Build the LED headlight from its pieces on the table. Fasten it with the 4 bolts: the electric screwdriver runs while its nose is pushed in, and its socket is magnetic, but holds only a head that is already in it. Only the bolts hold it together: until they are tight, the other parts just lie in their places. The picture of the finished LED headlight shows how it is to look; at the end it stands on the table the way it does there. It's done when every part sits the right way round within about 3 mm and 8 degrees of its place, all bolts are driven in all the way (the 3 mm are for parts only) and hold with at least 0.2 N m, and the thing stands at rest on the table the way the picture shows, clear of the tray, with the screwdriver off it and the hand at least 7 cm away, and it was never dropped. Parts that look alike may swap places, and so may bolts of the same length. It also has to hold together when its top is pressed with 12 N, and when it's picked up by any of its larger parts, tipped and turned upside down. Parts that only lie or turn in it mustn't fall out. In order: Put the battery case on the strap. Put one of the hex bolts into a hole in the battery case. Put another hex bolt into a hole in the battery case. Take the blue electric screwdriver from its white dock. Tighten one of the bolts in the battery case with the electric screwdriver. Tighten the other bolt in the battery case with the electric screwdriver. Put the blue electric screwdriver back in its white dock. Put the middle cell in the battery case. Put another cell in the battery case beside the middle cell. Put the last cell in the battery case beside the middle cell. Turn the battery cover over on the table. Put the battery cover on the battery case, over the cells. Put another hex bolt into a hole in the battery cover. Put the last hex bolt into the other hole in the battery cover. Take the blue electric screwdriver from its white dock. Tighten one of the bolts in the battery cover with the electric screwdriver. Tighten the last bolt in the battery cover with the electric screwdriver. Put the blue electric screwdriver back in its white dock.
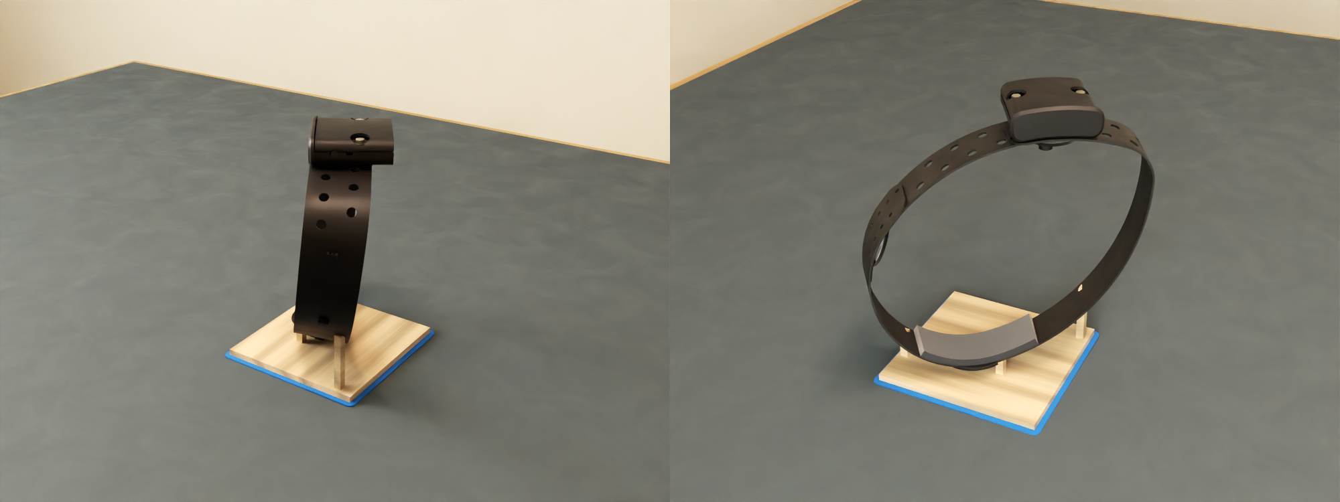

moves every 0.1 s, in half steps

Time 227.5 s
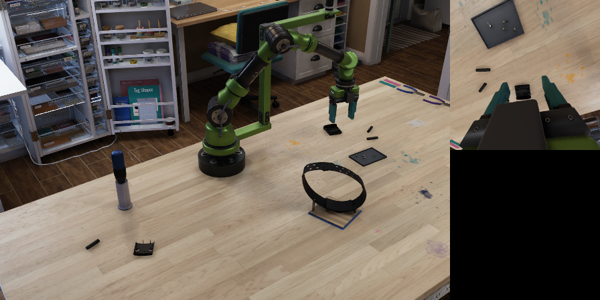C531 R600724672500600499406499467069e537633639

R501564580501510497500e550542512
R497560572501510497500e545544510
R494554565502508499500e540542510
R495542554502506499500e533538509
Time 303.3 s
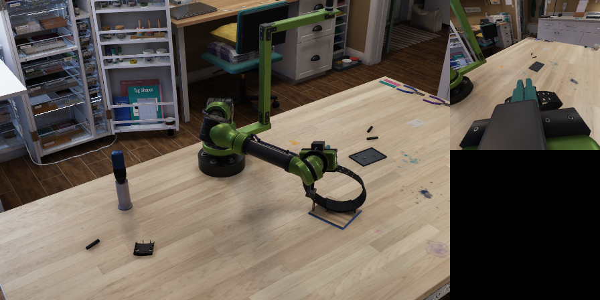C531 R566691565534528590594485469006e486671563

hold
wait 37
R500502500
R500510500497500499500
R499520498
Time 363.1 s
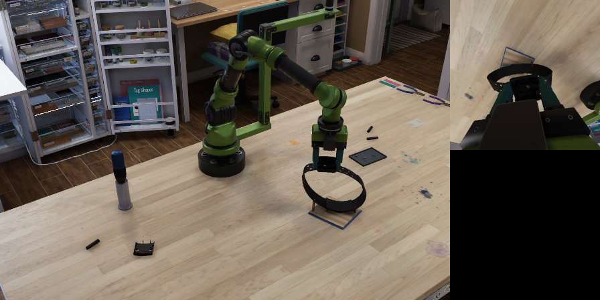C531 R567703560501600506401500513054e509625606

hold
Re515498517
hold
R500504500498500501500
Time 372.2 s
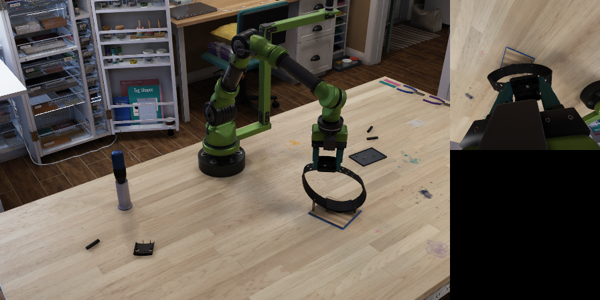C531 R567703560501600506401501513054e511625608

R498500505
hold
R501502502
R500504500
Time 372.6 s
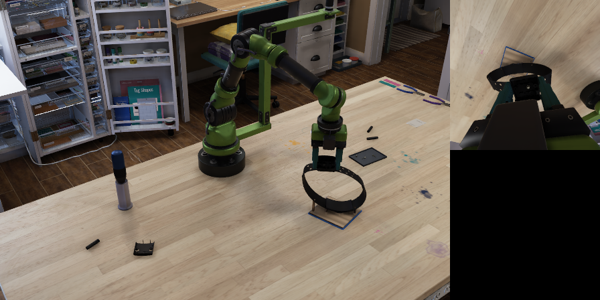C531 R566703561501600506401501513054e511625609

hold
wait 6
R500502500
R499502498
R498502496
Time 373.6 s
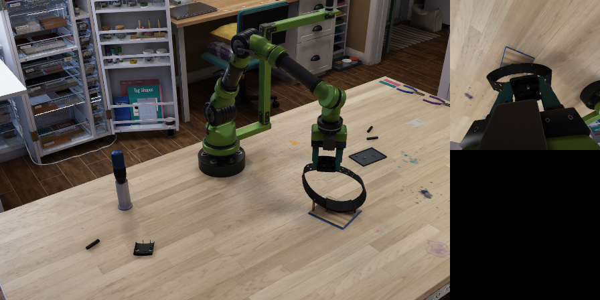C531 R566703561501600506401501513054e511625609

R500502496
hold
hold
R501502497
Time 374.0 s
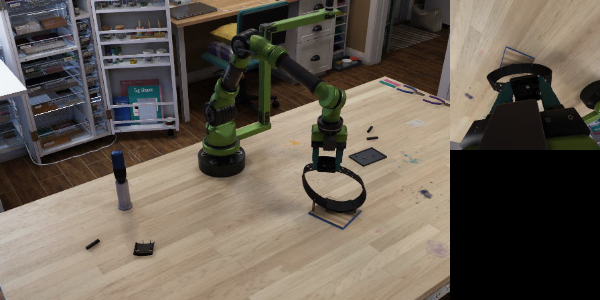C531 R566703561501600506401501514054e511625608

hold
hold
hold
R501502497498500501500
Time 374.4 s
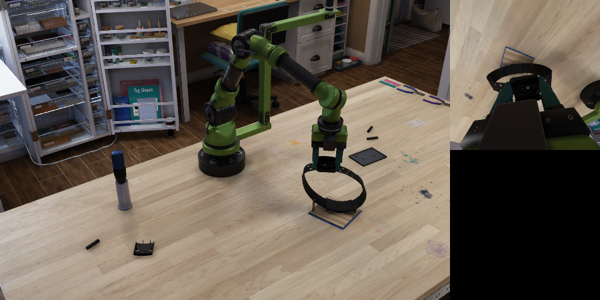C531 R566703561501600506401500514054e511625608

hold
hold
hold
hold
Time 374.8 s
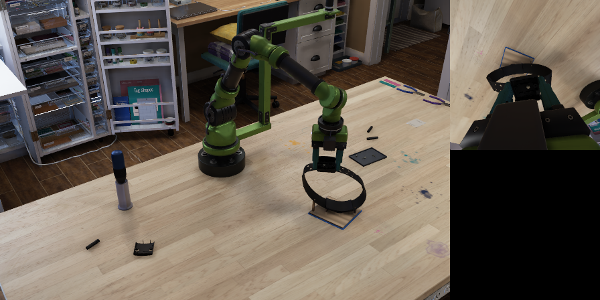C531 R566703561501600506401500514054e511625608

hold
Re508498512
R499502498497500499500
hold
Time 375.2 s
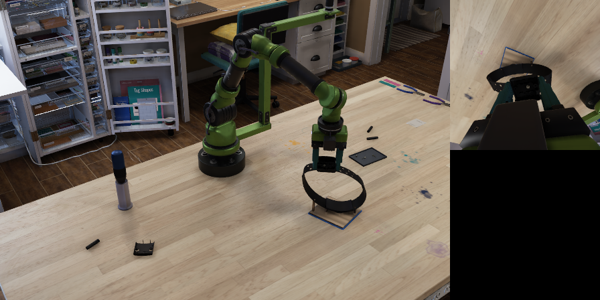C531 R566703561501600506401500514054e512625610

R499502498497502499500
hold
R500502500498502501500
hold
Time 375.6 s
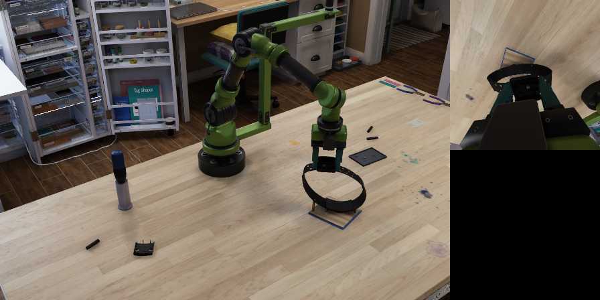C531 R566703561501600504401500515054e512625610

R500502500498498501500
hold
hold
R502502499500496500500
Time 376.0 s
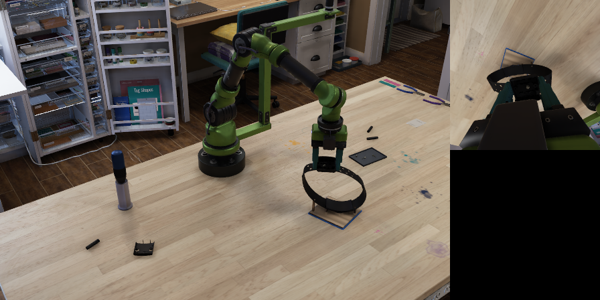C531 R566703561501600504401500514054e512625611

hold
R500502500497496499500
hold
R500502500500500500500
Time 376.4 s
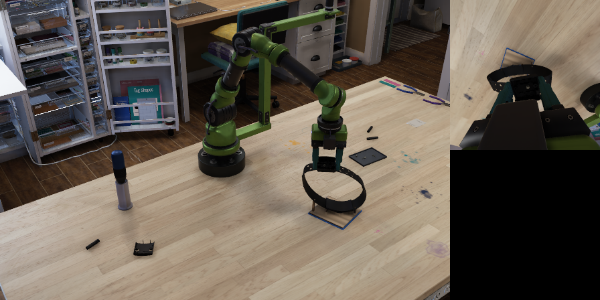C531 R566703561501600503401501512054e512624611

hold
R499502498498502501500
hold
R499502498498502501500
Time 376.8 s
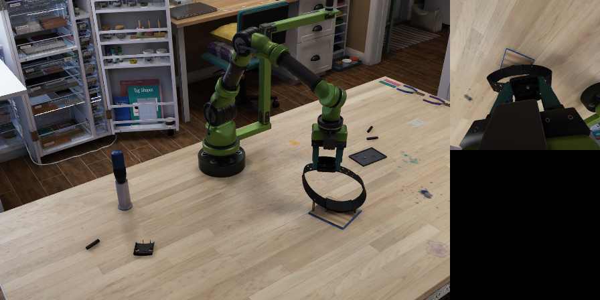C531 R566703561501600503401500513054e512625611

hold
hold
R500502500497500499500
R500502500496500500500
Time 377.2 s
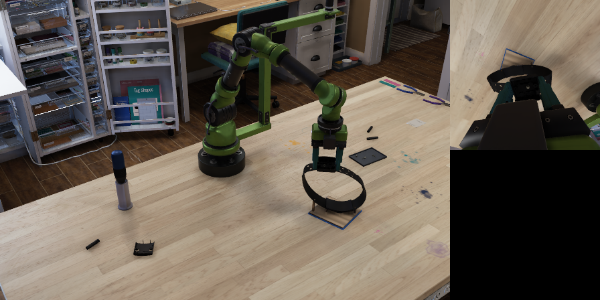C531 R566703561501600502401500514054e512624611

hold
hold
hold
hold
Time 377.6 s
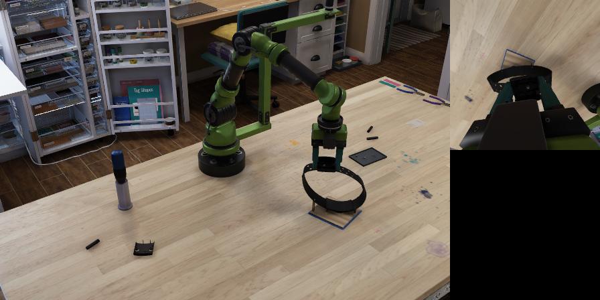C531 R566703561500600501401500513054e512624612

hold
hold
hold
Re508500507
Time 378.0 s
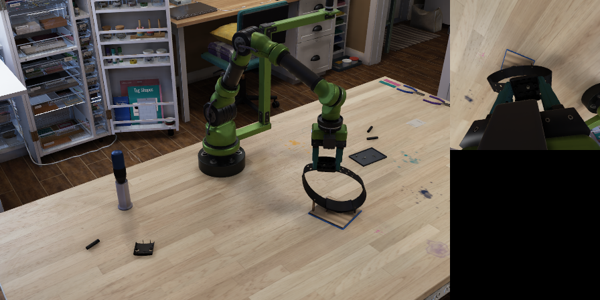C531 R566703561500600501401500513054e512624612

hold
hold
hold
hold
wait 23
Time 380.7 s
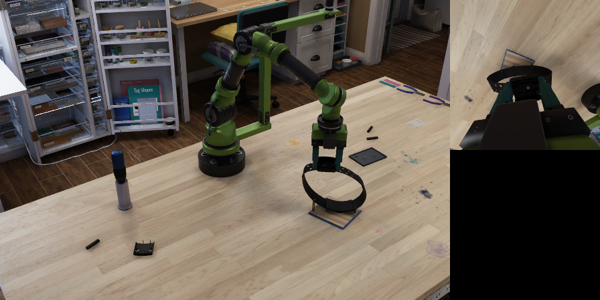C531 R566703561500600500401500513054e513624613

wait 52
R500502500500500500514
R500502500500500500511
hold
hold
hold
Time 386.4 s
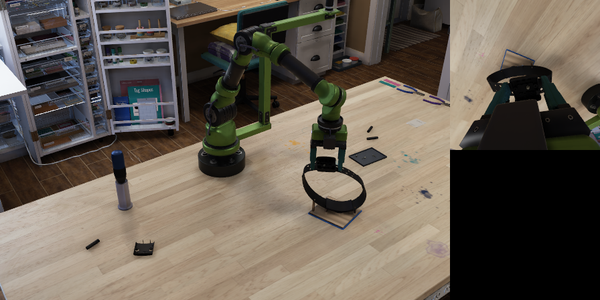C531 R566704561500600500401500513067e513624613

hold
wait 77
R500494500
R502482499500500500460
R505468502500494500460
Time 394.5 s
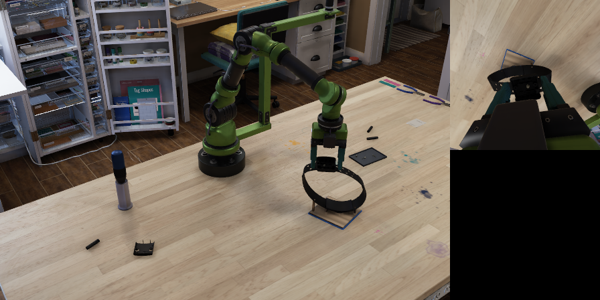C531 R567702561500600500401500513065e513624613

R510460506500488500460
R520460515500476500500
R536464525500464500461
R550474540500454500500
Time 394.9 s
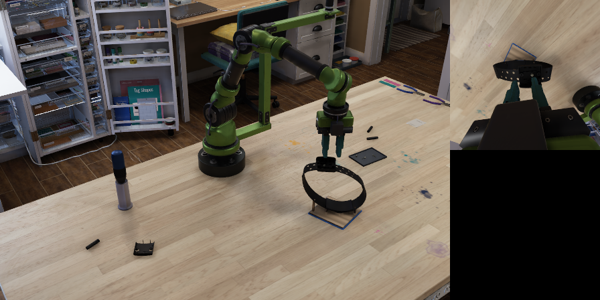C531 R570694563500600500400500500028e513624614

R560486551500446500500
R564502560500444500500
R564514565500446500500
R563524567500448500500
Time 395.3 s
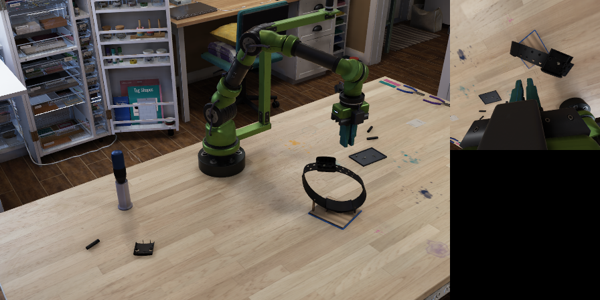C531 R585693576500600500410500456010e518625615

R558532570500450500500
R554538572500452500500
R553542570500454500500
R550548571502456499500
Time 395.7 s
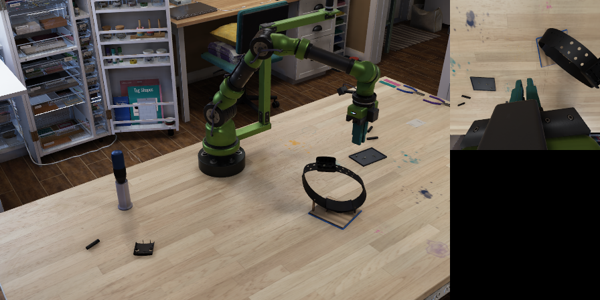C531 R597701592499600500432500426010e525629616

R545552571502456499500
R541554571499456498500
R537554569499458498500
R533556569500458500500
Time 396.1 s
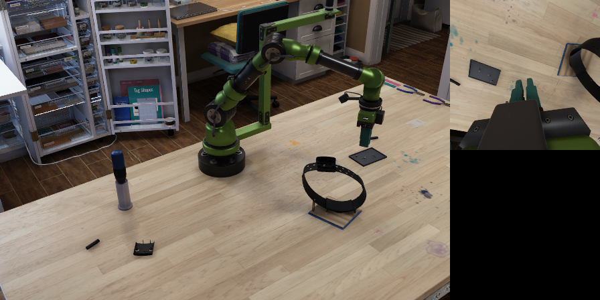C531 R606713607500600500460500408010e533633617

R533558569500458500500
R532558571500458500500
R529558575502458499500
R527558576502460499500
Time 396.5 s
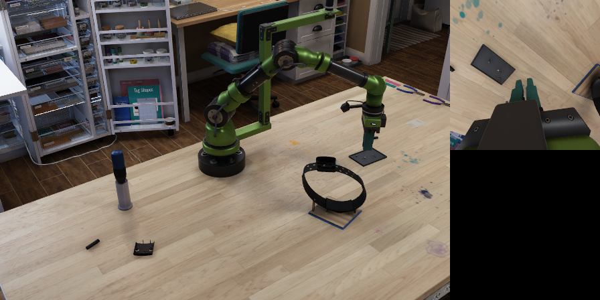C531 R613726623499600500491500400010e541640620

R528558571499460498500
R526556563499462498500
R522552554500466500500
R516542543500472500500
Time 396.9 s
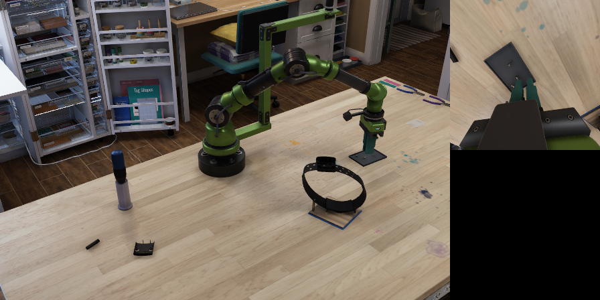C531 R619738637499600500520500402010e550648624

R512534534500480500500
R509520522502488499500
R503508507
hold
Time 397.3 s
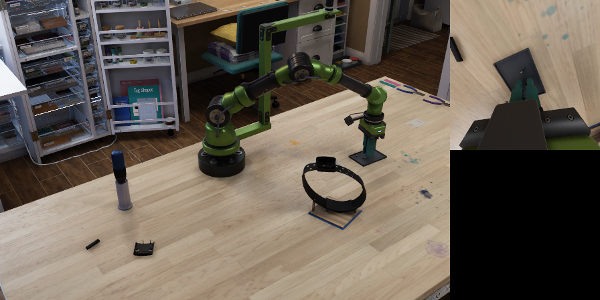C531 R621743642499600500530501405010e553652626

hold
hold
R500500500
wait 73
R500502500
R500504500500498500500
R500506500
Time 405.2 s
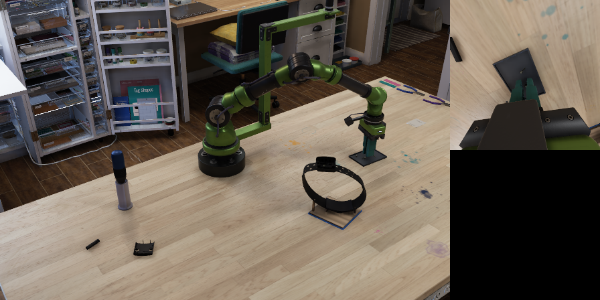C531 R621744642499600500530501405010e553652626

R501508502
R501508502499500498500
R500508500
R500508500
